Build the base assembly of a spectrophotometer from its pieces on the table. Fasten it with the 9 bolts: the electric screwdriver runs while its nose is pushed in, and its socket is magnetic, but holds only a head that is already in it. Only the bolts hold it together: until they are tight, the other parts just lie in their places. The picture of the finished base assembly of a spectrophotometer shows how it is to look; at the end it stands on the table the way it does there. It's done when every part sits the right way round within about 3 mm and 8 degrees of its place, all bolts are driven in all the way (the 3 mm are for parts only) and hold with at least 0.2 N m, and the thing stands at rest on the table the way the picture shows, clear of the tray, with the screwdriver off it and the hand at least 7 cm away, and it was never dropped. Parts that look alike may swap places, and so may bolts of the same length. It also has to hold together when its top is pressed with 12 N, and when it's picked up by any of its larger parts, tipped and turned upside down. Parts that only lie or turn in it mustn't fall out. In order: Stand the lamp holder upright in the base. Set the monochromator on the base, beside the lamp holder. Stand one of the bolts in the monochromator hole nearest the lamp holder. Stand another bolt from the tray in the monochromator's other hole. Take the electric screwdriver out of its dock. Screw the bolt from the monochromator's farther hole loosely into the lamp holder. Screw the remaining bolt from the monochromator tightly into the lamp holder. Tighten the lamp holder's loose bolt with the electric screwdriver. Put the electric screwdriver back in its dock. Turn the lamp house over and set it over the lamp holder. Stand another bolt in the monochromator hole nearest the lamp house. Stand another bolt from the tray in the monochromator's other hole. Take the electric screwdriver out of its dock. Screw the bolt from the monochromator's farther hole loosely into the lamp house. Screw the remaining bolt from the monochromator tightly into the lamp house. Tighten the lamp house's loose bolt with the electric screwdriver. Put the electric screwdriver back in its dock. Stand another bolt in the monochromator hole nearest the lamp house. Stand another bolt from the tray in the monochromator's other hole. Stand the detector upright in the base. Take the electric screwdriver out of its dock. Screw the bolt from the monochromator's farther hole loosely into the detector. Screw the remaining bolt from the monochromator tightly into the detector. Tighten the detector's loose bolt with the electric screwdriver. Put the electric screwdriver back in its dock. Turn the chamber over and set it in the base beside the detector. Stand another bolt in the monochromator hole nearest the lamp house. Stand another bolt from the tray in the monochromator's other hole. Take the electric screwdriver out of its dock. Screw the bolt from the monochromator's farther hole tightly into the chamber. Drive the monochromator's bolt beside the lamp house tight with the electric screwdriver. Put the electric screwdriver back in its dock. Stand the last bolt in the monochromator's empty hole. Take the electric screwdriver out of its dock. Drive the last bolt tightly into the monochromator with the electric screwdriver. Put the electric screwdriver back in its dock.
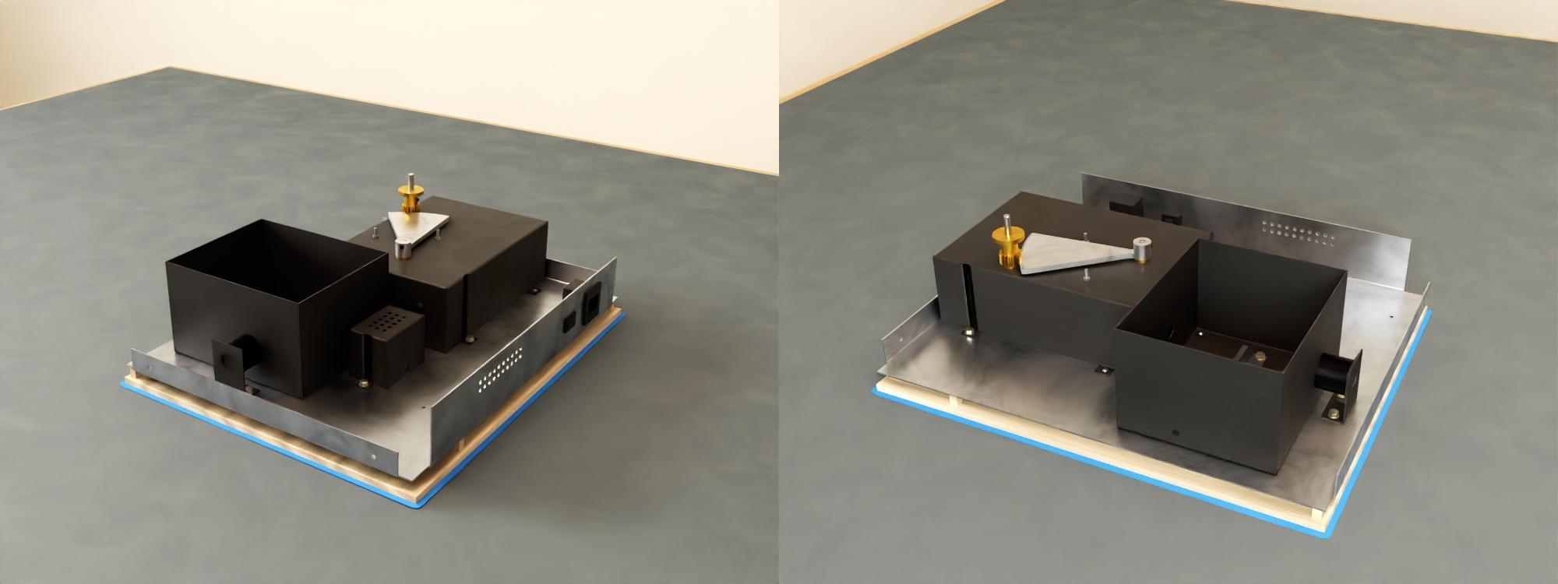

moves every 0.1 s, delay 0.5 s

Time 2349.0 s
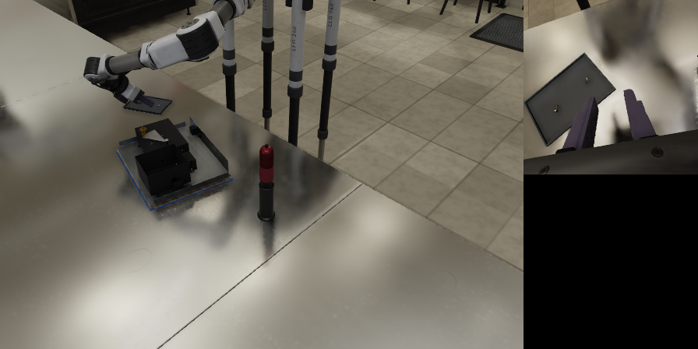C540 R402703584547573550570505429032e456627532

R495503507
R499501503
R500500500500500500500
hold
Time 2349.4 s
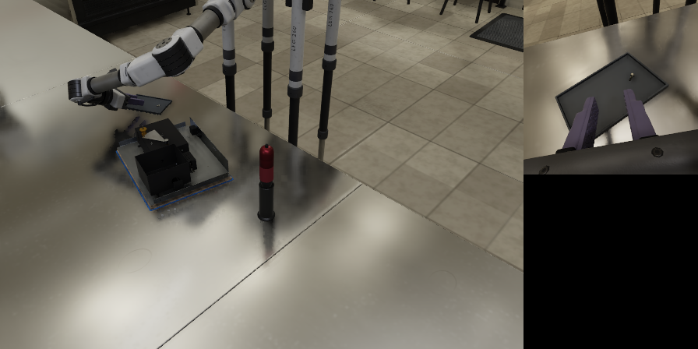C540 R390710598559549564573501432032e436644543

hold
hold
hold
hold
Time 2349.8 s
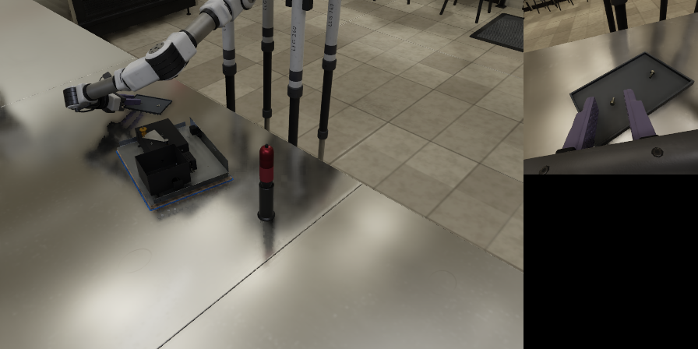C540 R387712602561543567574500433032e431648548

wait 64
R500500501500502500500
R501500502500505500480e492496505
R503501503500510500500
R505503504500514500500
R505505504500513500500
R503505503500510500500
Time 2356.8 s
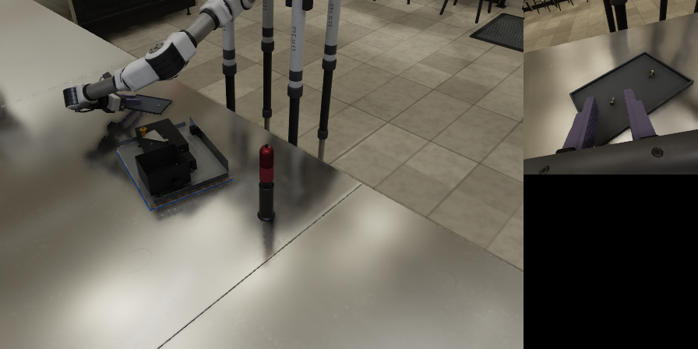C540 R387712602561542567574500432032e431648548

R502504502
R502503502500502500500
R502502501
hold
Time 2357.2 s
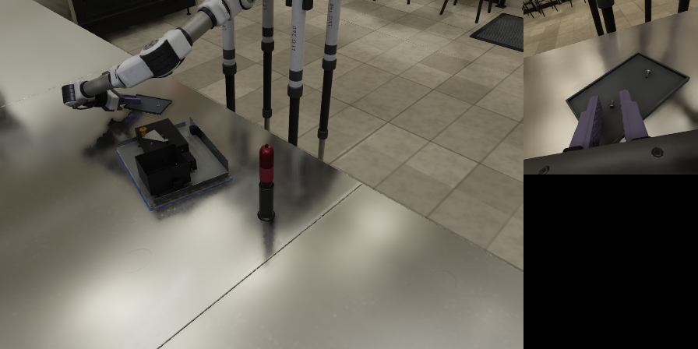C540 R388713603570542558564500423016e426647552

hold
hold
hold
hold
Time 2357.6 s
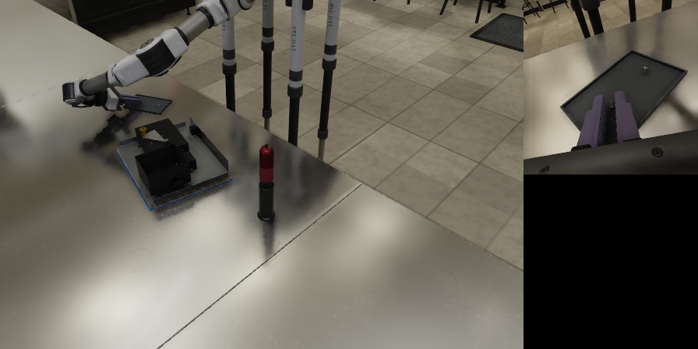C540 R389714604575542551556500417012e423648555

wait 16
R499500501
hold
R500500501
hold
hold
hold
hold
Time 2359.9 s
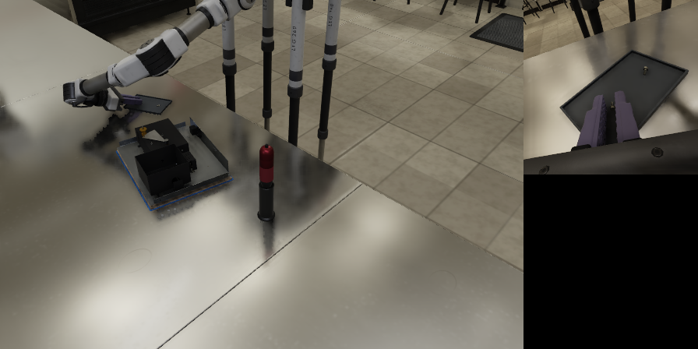C540 R389715605575542551556500417012e423648555

hold
hold
hold
hold
hold
hold
hold
hold
hold
hold
R500500499
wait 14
R500501500
R500503500
R500504500
R500504500
R500500500
hold
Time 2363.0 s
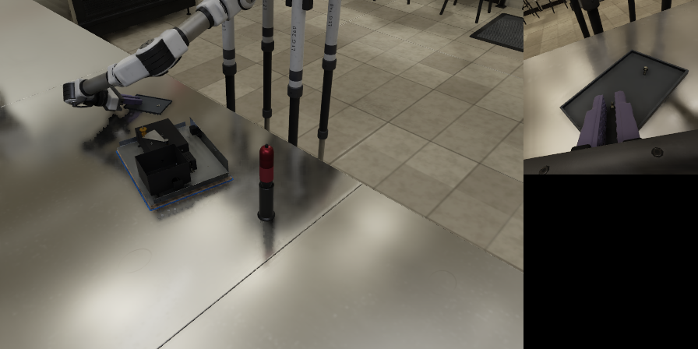C540 R389715604575542551556500417012e423648555

hold
hold
hold
hold
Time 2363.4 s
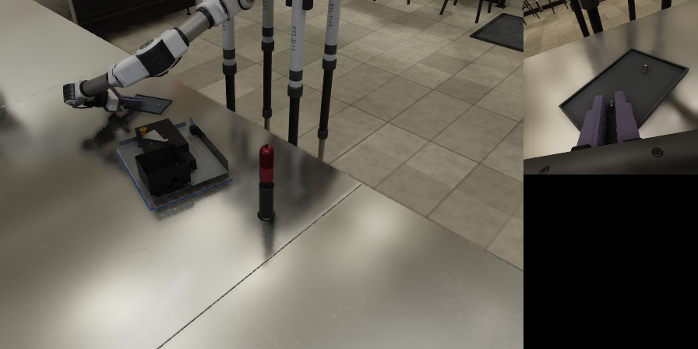C540 R389715604575542551556500417012e423649555

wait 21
R500499500
hold
hold
hold
hold
hold
hold
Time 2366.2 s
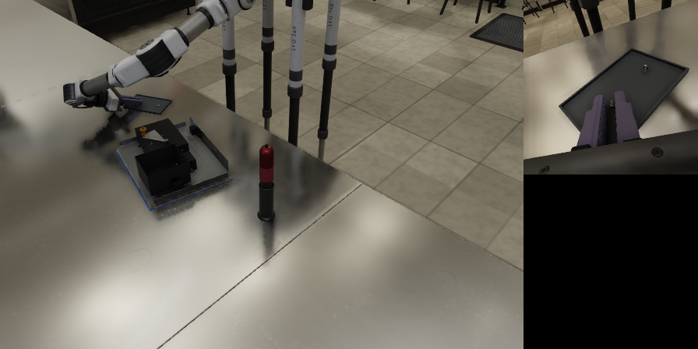C540 R389715604575542551556500417012e423649555

hold
hold
hold
hold
hold
hold
hold
hold
hold
hold
hold
R501500500
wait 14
R500501500
R500502500
R500503500
R500500500
hold
hold
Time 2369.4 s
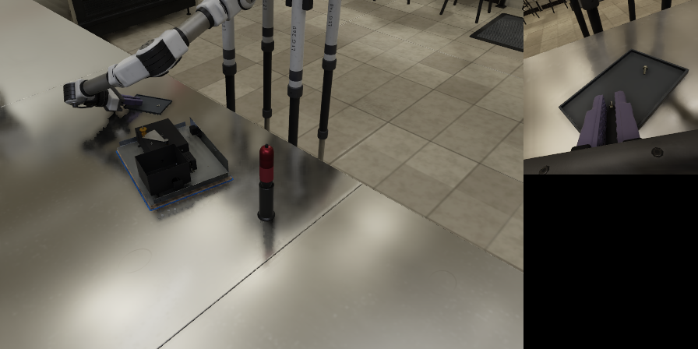C540 R389715604575542551556500417012e423649555

hold
hold
hold
hold
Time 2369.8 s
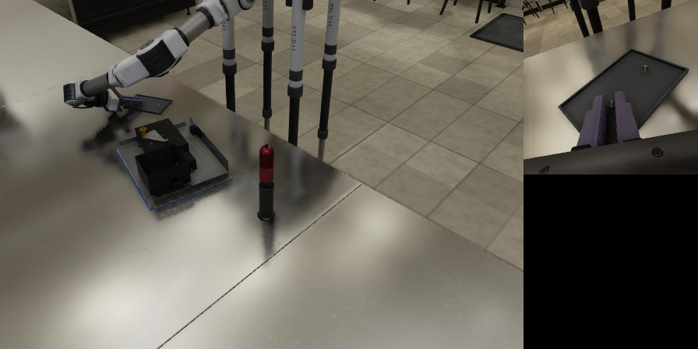C540 R389715604575542551556500417012e423649555

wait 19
R500500500500500500488
hold
hold
hold
hold
hold
hold
hold
hold
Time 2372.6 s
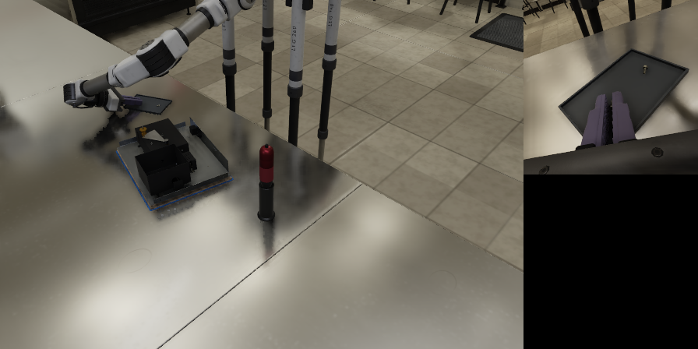C540 R389715604575542551556500417007e423649555

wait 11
R500498500
R500493500e500493500
R500489500
R500492500e500491501
hold
hold
hold
hold
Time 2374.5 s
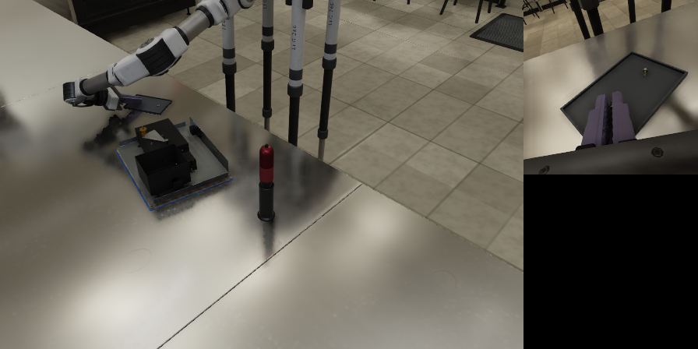C540 R389713604575542551556500417006e423647555

hold
hold
hold
hold
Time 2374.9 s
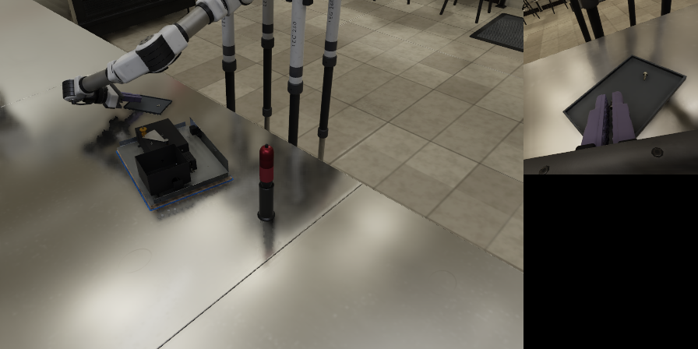C540 R389712604575542551556500417006e423645555

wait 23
R500498498497499501500
R500496495493497502500
R500493490486493503500
R501490486479490505500
R501491482475487506500
R501493480474485507500
R500495478474483507500e517459482
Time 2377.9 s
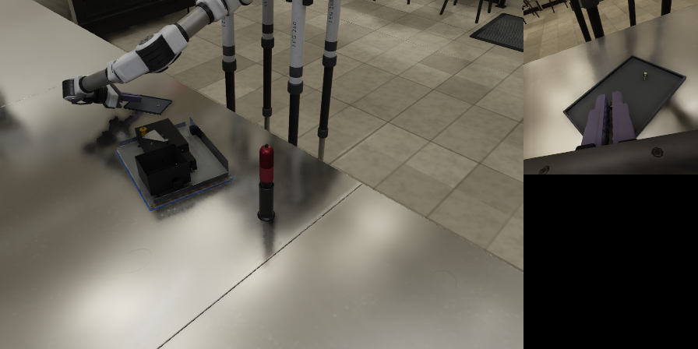C540 R389712604574544550557499418006e423645554

R500496477474481506500
R501496477476478506500
R501495477478477506500
R502495476480476505500
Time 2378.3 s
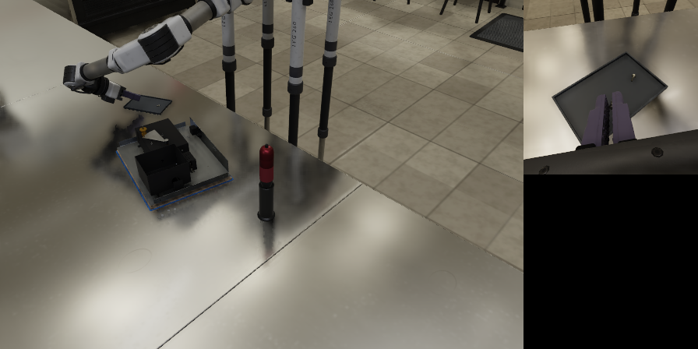C540 R390708598564562545568480430006e429633546

R502494476481474504500
R503494475483473503500
R504494474485472502500
R504494474487471501500
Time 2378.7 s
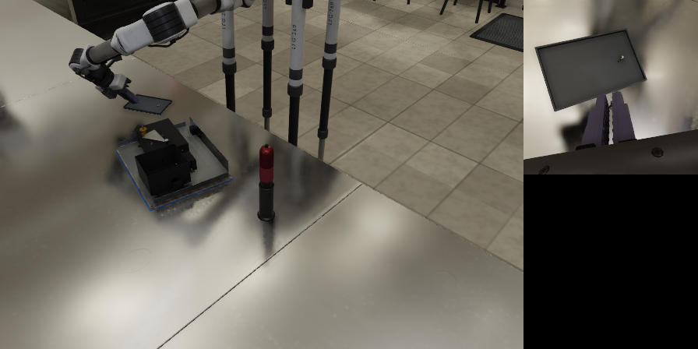C540 R390706589546583532587466463006e437615539

R504494475488471500500e517487494
R504493475489470499500e518492493
R504493475490468498500e519499493
R505492475491467497500e519499495
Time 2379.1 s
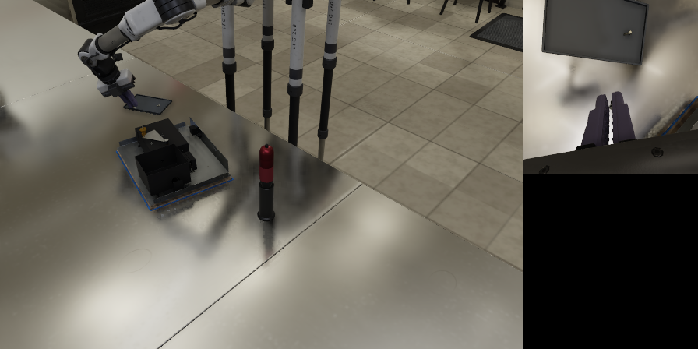C540 R391704578530593522594467509006e445602537

R505491474492467496500
R505491473492467496500e515497496
R505491473492467495500e515501495
R505493473493467495500
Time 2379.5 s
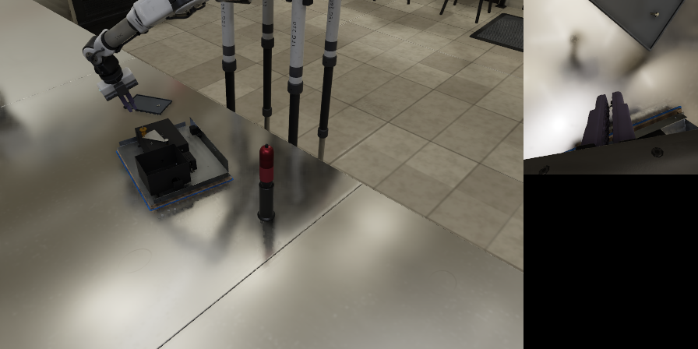C540 R393701567522596516579473554006e453595535

R505495473493467496500e513501497
R505497474492467497500
R505499475492467497500e509499499
R503505476493469498500
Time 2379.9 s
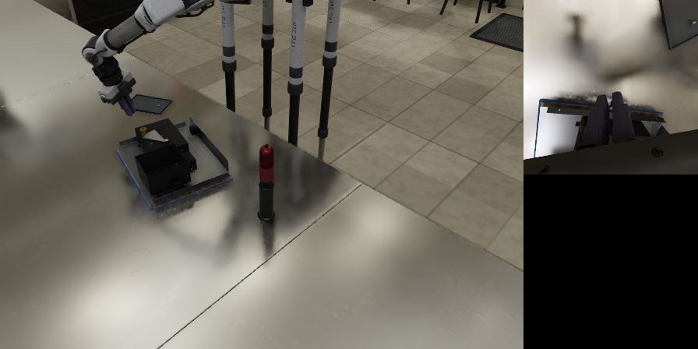C540 R396697555520597514541479589006e460594534

R504514478493473499500
R503522482494480499500
R502526488496487500500
R501524494498493500500
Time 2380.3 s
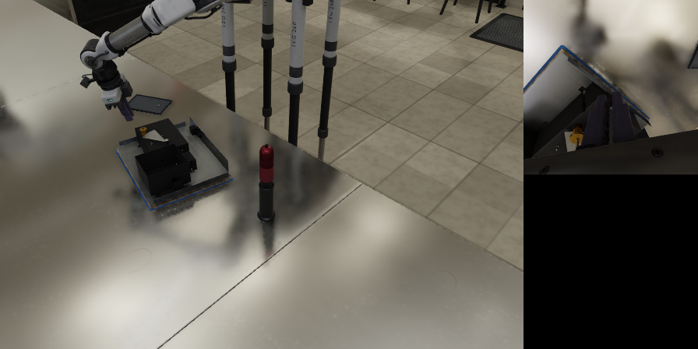C540 R398695544519597514491488599006e466594532

R501518499
R501510500
hold
hold
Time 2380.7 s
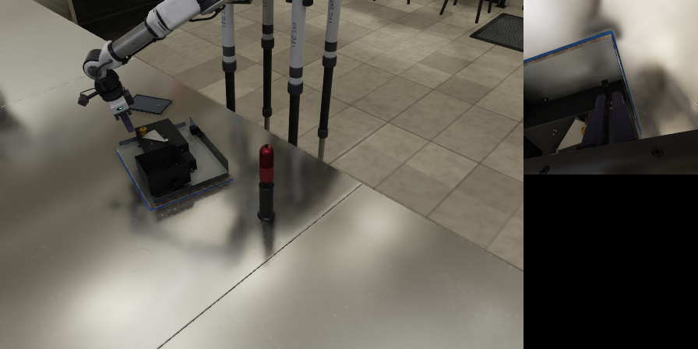C540 R400700534517598511452498588006e467595532

hold
hold
hold
hold
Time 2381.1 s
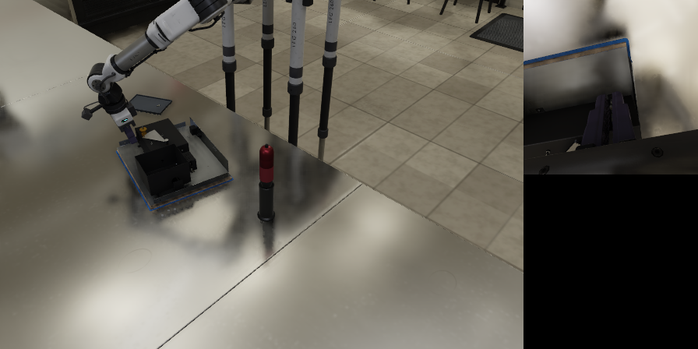C540 R400708533517598511447500585006e466600531

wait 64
R500502501
R501504501
R502506502
R503507502
R503506501
R502504500
R501502500
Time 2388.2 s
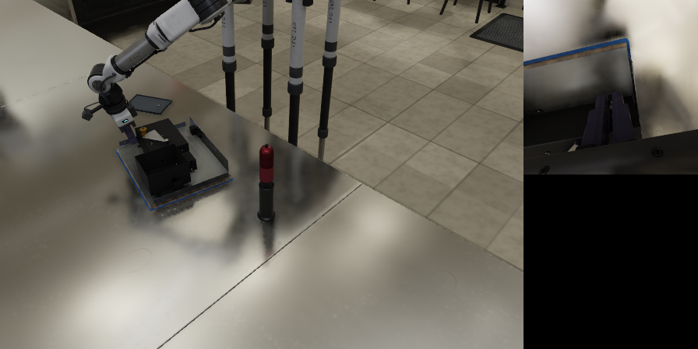C540 R401709533516598511447500585006e466600531

hold
hold
hold
hold
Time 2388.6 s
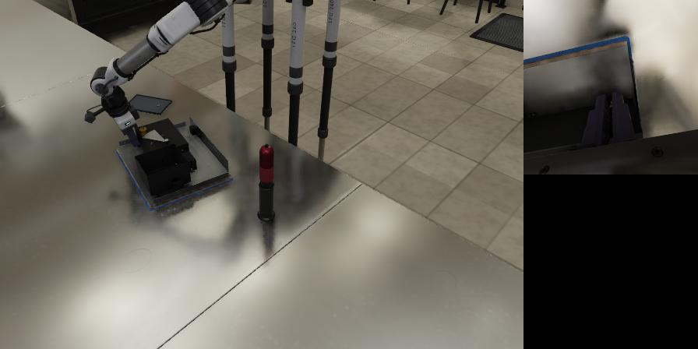C540 R402711534516598511447499585006e466601531

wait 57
R501500500
hold
hold
hold
hold
hold
hold
hold
hold
hold
hold
hold
hold
hold
hold
hold
R500501500
R500503500
R500505500
R500505500
R500504500
hold
hold
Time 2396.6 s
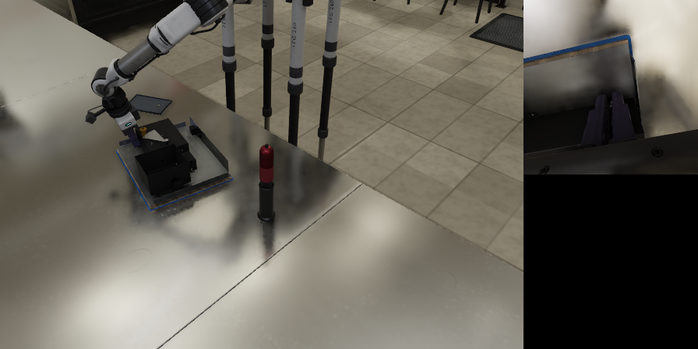C540 R402712534516598511447500585006e466602531

hold
hold
hold
hold
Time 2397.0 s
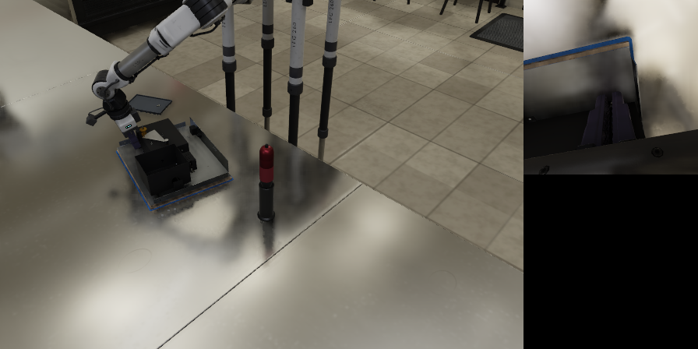C540 R402714534516598511447500585006e465603530

hold
hold
hold
hold
hold
hold
hold
hold
R500500500500500500515
R500500500500500500506
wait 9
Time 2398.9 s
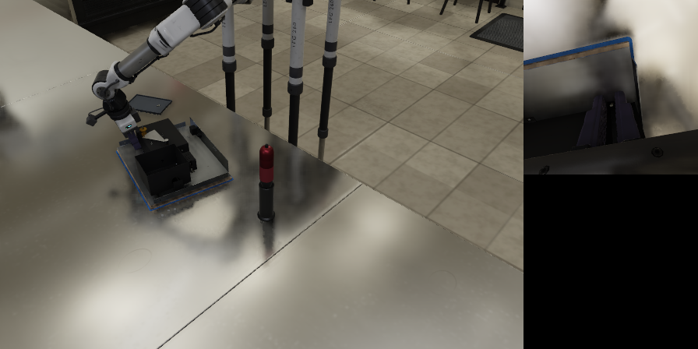C540 R402714534516598511447500585012e465603530

hold
hold
hold
hold
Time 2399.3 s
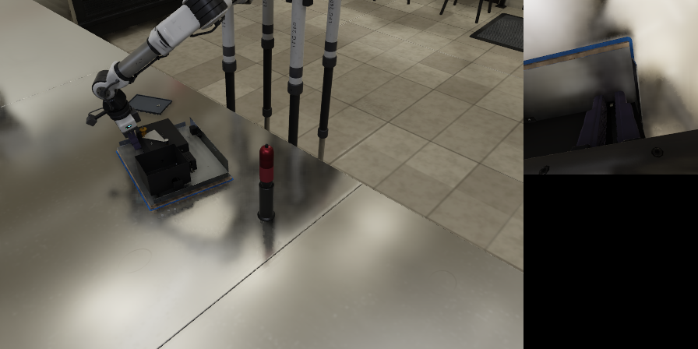C540 R402714534516598511447500585012e465603530

hold
hold
hold
hold
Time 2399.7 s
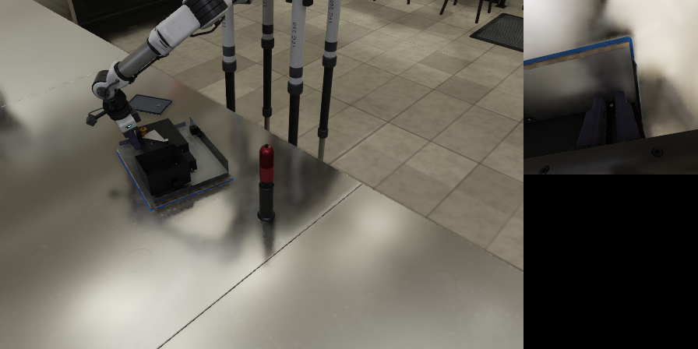C540 R402714534516598511447500585012e465603530

hold
hold
hold
hold
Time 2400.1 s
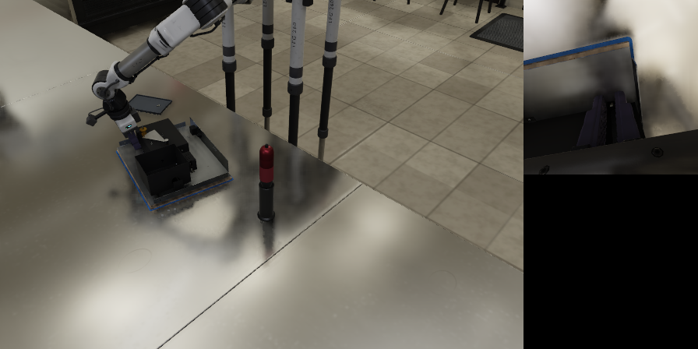C540 R402714534516598511447500585012e465603530

hold
hold
hold
hold
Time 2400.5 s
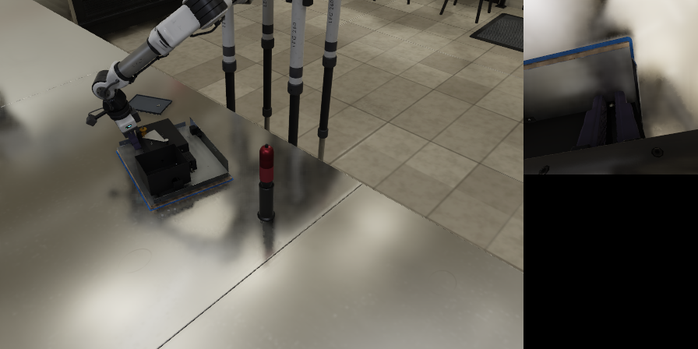C540 R402714534516598511447500585012e465603530

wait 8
R500499500
R500498500
R500496500
R500495500
R500494500
R500495500
R500497500
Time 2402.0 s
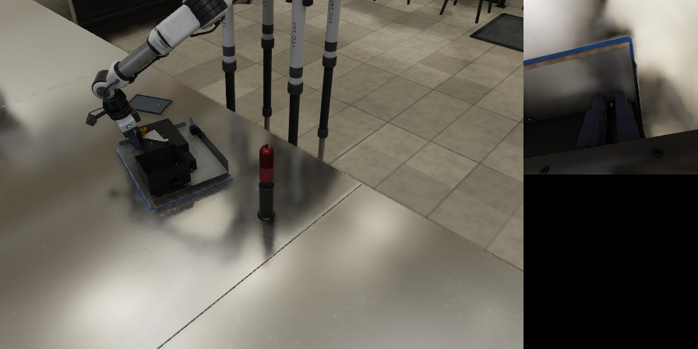C540 R402714534516598511447500585012e465603530

hold
R500499500
hold
hold
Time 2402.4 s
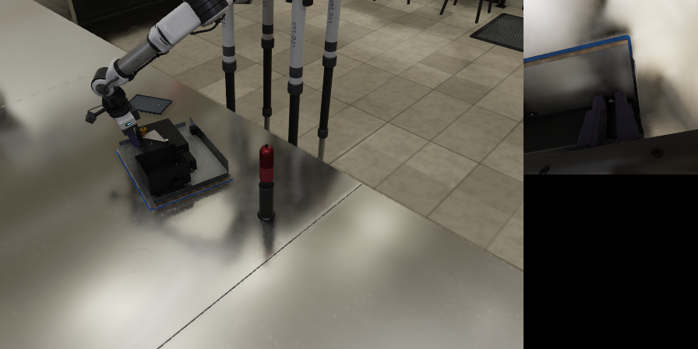C540 R402711534516598511447500585012e466602531

hold
hold
hold
hold
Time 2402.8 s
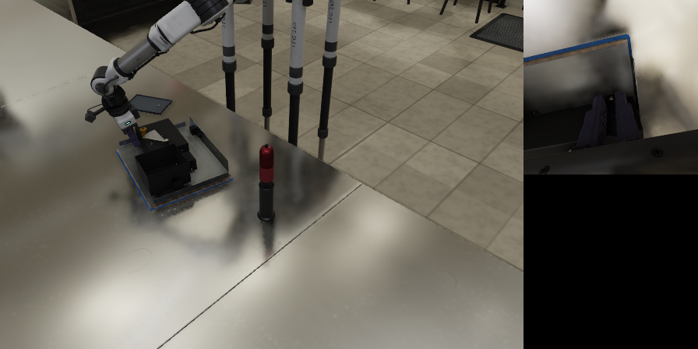C540 R402711534516598511447500585012e466601531

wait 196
R500499500
R499495499
R498489498500500500540
R499481497500500500540
R502473496500500501540
R508468493500500501540e522490499
R514467489500500501537
R522469483
R528470479499501501500e538492501
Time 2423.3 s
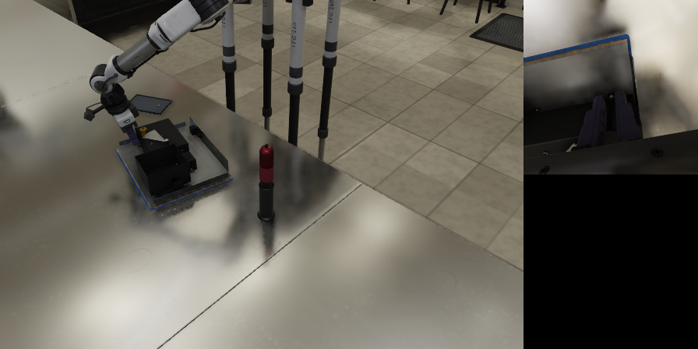C540 R402709533516598511447500585012e466600531

R531474478e543498501
R534479476499501502500
R536482474e542500505
R538484473499501501500e542506505
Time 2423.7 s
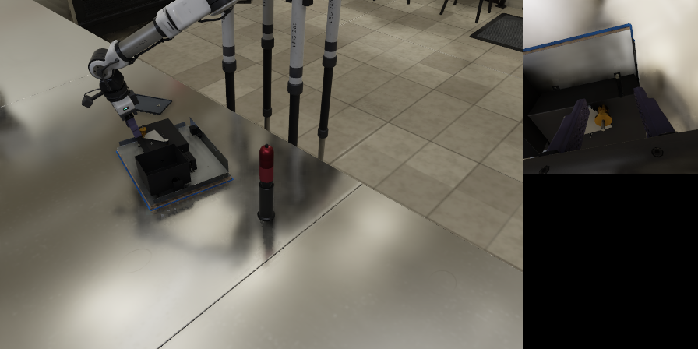C540 R405695530515598510447499585062e475594531

R538486472499501502500
R538487472
R538486474499500501500
R538486475499501502500
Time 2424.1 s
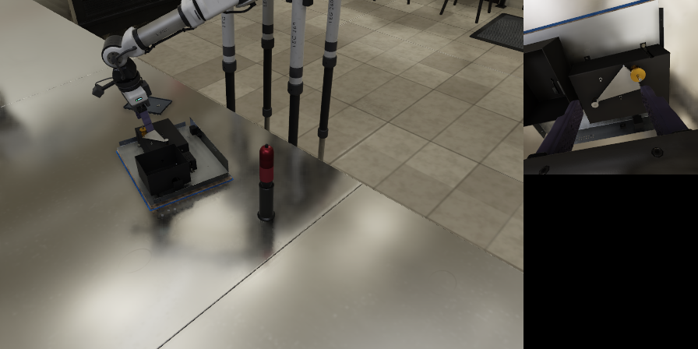C540 R416685522513599509448499586070e492590533

R537486474e528500512
R536486473499501501500e527511509
R536487473499501502500
R537486473499501502500
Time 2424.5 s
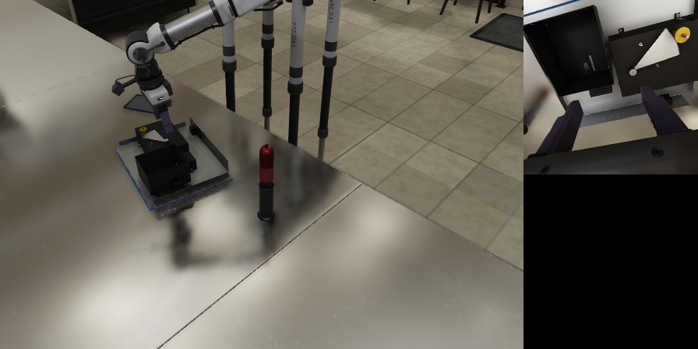C540 R435677509510599507449499586070e509590537

R537485474
R537486474499501501500
R537486474498501502500
R538486475
